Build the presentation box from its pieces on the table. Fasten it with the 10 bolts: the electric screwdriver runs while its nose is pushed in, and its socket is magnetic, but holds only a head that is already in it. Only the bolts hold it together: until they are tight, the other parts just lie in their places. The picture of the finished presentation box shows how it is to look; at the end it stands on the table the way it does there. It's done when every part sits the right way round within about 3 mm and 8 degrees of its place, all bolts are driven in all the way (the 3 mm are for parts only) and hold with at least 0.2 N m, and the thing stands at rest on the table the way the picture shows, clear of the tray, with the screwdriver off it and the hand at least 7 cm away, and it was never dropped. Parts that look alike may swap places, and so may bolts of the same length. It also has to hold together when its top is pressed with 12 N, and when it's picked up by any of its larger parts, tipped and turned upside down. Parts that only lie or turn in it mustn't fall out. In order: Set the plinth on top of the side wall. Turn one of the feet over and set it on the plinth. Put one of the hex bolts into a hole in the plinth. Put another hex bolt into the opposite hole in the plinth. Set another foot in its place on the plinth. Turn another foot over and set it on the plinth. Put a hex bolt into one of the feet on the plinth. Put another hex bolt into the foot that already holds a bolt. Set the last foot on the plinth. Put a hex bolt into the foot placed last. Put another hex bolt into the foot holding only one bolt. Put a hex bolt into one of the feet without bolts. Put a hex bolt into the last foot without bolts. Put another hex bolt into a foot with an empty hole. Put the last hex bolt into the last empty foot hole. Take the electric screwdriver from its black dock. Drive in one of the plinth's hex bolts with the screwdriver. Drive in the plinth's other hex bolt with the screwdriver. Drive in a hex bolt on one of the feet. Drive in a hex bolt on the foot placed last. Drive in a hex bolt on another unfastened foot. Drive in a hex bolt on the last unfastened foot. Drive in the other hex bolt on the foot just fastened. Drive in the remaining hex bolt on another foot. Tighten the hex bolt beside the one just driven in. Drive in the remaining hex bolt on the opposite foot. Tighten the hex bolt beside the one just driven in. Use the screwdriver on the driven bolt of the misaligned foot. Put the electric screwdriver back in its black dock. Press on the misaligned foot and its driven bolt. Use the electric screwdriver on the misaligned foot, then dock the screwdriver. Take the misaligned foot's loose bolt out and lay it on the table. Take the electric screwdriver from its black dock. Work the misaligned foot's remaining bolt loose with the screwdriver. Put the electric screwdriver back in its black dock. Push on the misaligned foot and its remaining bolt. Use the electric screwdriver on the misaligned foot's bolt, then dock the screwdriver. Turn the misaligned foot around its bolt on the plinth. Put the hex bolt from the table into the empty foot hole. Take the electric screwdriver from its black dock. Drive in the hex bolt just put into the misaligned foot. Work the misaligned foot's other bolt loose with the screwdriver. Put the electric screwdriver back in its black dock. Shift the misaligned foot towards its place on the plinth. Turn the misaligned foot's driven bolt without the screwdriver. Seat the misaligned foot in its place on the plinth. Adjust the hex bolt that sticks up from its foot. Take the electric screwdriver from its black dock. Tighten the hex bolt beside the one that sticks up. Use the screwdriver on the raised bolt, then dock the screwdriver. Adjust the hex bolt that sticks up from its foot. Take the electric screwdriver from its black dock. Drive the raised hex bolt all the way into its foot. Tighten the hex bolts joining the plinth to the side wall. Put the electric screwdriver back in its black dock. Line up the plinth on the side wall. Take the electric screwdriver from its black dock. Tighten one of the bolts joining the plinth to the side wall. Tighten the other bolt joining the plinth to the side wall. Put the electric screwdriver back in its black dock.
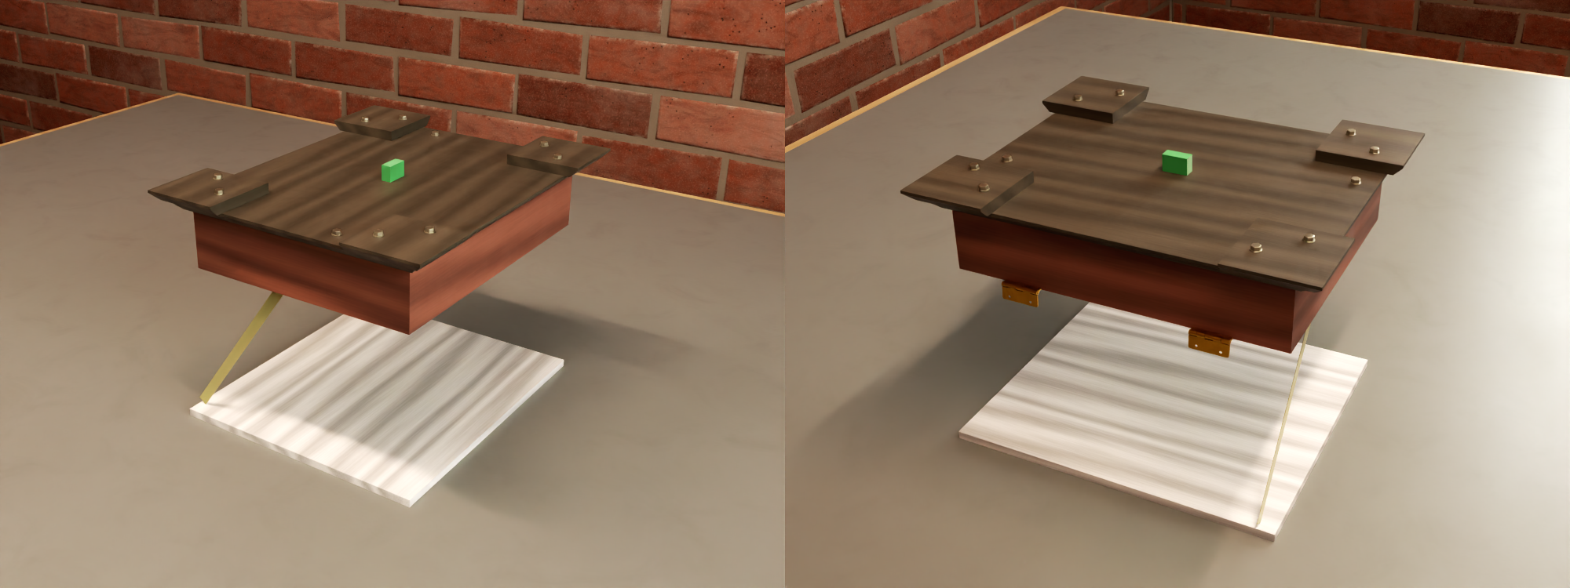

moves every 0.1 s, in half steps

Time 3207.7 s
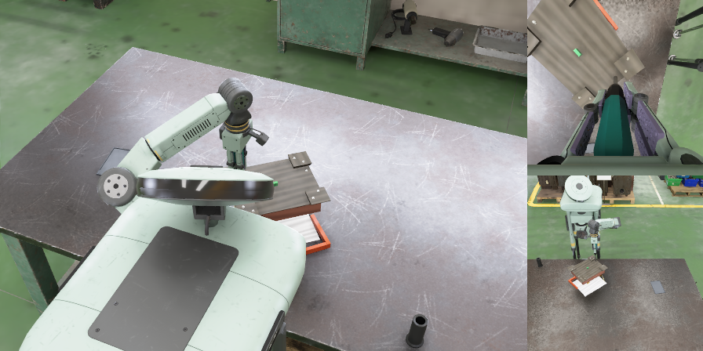C544 R479779552501600501453501412027e409753506

R500498498500608500500e499492492
R498496498500608500500e498504500
R498496498500606500500e498506502
R498496500500606500500e499498496
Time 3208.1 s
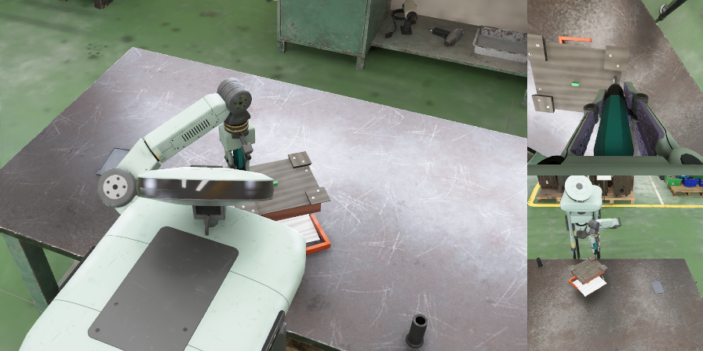C544 R478779552501600501405501469027e408753506

R498496500500606500500e499494494
R498496498500608500500e500502500
R498496500500608500500e499524518
R498496500500604500500e501520516
